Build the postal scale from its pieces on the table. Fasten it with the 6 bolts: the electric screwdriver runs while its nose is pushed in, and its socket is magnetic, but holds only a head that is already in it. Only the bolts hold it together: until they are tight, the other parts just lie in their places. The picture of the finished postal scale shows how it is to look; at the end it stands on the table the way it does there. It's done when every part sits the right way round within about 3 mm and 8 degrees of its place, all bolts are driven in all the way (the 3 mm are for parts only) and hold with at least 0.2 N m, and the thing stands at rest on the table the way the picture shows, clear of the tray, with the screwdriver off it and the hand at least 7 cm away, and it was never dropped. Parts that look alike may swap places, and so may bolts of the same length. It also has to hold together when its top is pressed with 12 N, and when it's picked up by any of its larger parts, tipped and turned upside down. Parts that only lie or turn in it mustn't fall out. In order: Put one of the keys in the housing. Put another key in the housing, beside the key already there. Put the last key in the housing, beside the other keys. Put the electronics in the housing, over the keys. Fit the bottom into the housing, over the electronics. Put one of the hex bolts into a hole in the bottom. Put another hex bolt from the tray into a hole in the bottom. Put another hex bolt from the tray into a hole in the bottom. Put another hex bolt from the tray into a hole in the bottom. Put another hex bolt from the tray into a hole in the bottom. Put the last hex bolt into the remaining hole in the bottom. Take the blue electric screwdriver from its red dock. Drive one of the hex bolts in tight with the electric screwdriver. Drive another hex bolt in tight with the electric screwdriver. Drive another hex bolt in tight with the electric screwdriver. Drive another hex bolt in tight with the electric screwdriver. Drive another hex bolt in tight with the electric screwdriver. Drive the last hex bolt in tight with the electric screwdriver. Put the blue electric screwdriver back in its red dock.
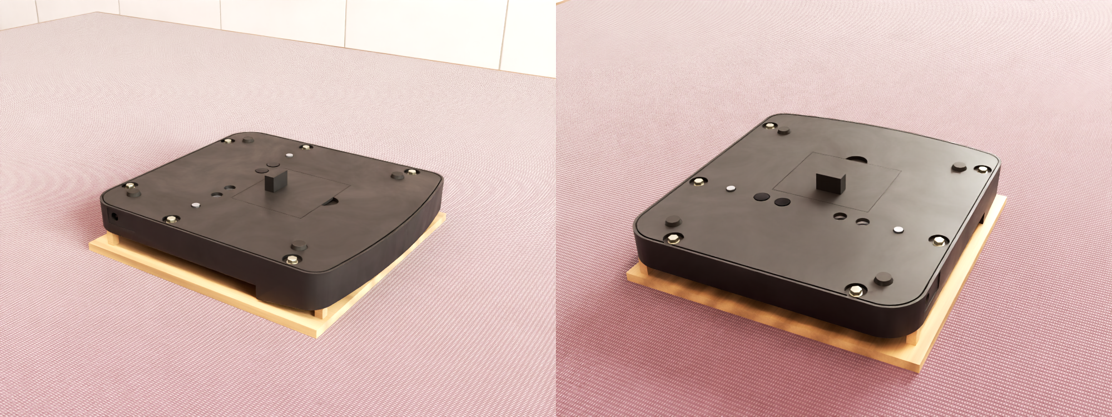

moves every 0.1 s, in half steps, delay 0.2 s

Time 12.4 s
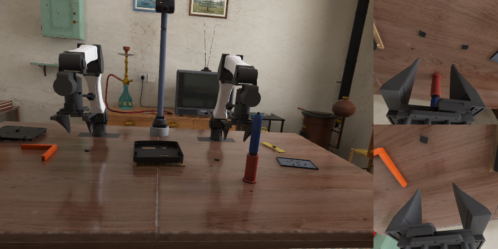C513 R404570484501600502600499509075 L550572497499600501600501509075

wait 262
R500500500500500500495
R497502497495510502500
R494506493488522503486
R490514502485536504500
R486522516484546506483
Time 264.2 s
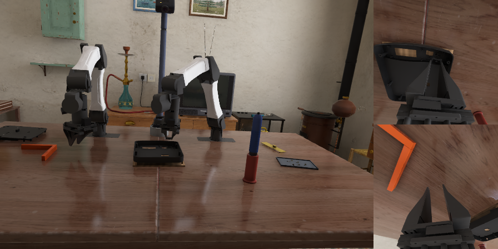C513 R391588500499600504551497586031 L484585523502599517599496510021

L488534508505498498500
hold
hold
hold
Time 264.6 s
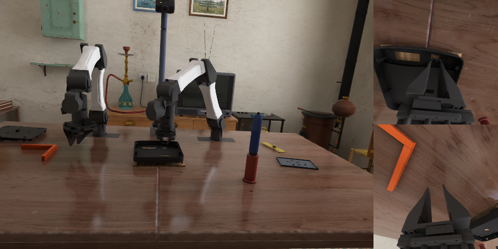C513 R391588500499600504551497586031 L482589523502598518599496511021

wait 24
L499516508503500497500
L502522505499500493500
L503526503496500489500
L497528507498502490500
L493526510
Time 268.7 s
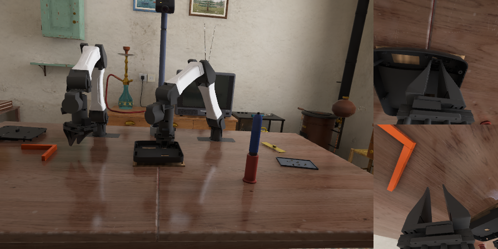C513 R391588500499600504551497586031 L482592523503598518599495511021

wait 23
L503510503503500499500
L500500500500500500515
L498496499499500502504
hold
hold
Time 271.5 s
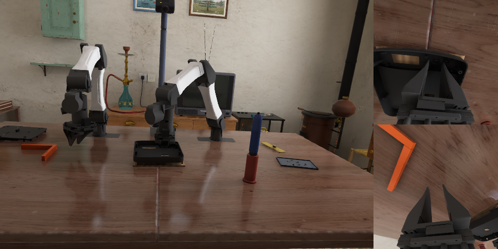C513 R391588500499600504551497586031 L482592523503598518599495511029

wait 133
L502486501
L507470503498502499500
L511454500
L516440494496500498500
L522428475490494502500
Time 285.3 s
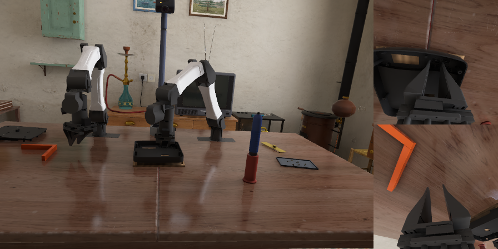C513 R391588500499600504551497586031 L483592523504598519599494511025

L534424454487488505504
L559434436484478506500
L587450427483470503500
L609464426485464500500
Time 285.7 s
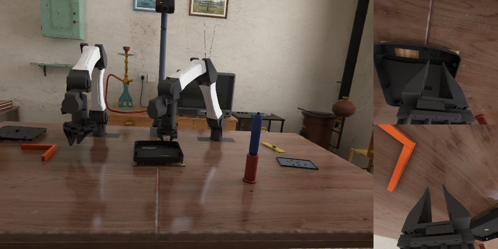C513 R391588500499600504551497586031 L486584519501599516599496516029

L626474429486460498500
L636480440486458496500
L641484449486458496500
L645484455486458496500
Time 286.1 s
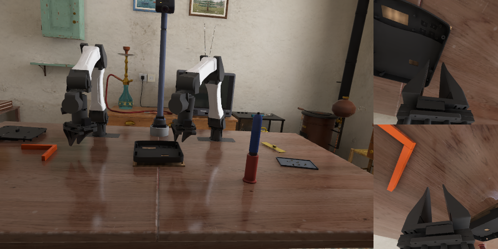C513 R391588500499600504551497586031 L502581508498599510593498536029

L649482461485458495504
L652482469485458495500
L655482481485458494497
L655480492486458492500
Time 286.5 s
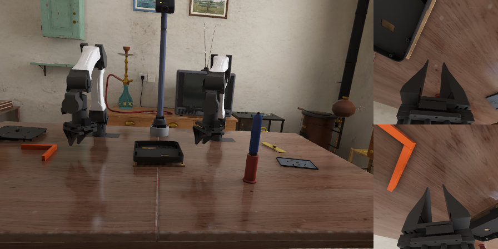C513 R391588500499600504551497586031 L524579501498600505582499558033

L652480502486458492500
L648480511485456489500
L649484520485456489500
L648490531486456487500
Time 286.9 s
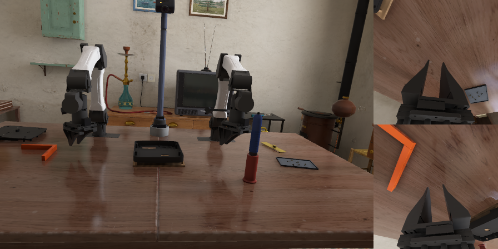C513 R391588500499600504551497586031 L546577500500600500565500576030

L647496539486456487500
L645502549489456486500
L642506559489454486500
L638508570489454484500
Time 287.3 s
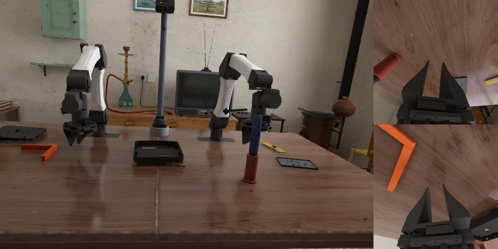C513 R391588500499600504551497586031 L568577505505600496544502590030

L632508578491454485500
L623508587492454483500
L616508595492454483500
L607508604495452482500
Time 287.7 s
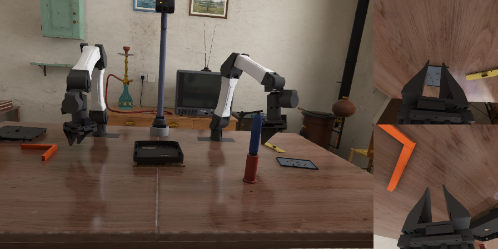C513 R391588500499600504551497586031 L588579517511599495519503598030

L600506614495452482500
L593506620497452481500
L587506626498452479500
L573512622498454479500
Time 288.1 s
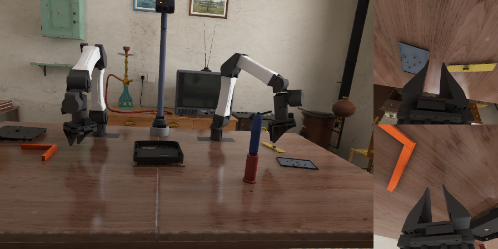C513 R391588500499600504551497586031 L603581533518598497492504600030

L559520614499458482500
L539530594500468489500
L520544568503478497500
L507546543504488502500
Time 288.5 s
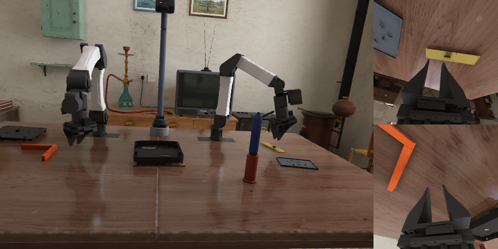C513 R391588500499600504551497586031 L612584551523597502469505595030

L499542526
L496534514503498503500
hold
L501518507
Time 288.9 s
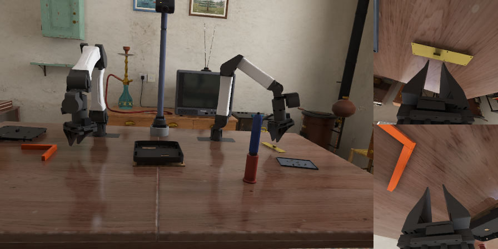C513 R391588500499600504551497586031 L612589556522597505464504593030

hold
hold
hold
hold
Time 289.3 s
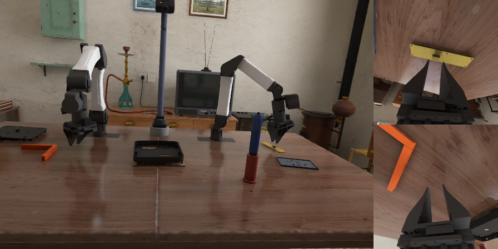C513 R391588500499600504551497586031 L612589556523597504464504593030

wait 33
L498510505
L500506500505496502500
L502506496507494505500
L502510496510494507500
L502512496509494509500
L502510496510496507500
